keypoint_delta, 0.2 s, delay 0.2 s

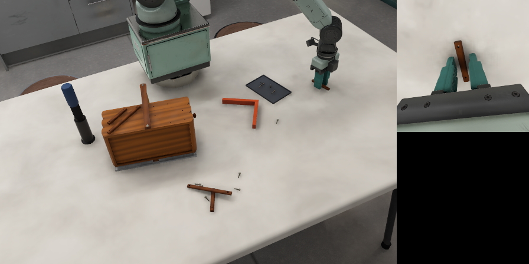R 392 908 1138, 0 100 0, 79 0 61, 24. Camera 920, -5 70 71, 100 8 0

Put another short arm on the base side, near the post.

R500501500507500505493500495
